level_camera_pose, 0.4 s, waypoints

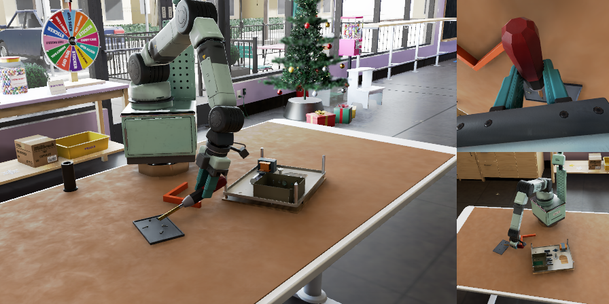R -82 494 1221, -31 95 8, 54 25 -80, 31. Camera 572, -1 30 95, 100 2 0
R479624555469595508554525420031

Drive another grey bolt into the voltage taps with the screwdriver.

R475625553468595508554525420000
